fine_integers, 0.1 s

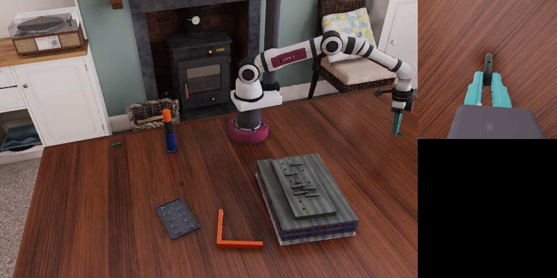R 252 511 823, 8 8 -99, 61 -80 -1, 11. Camera 1127 -416 1604, -79 17 -59, 25 97 -5
25158,51116,82313,-29295,-9879,-1570,1114

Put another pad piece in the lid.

29126,47809,83839,-30358,-6729,-1583,863
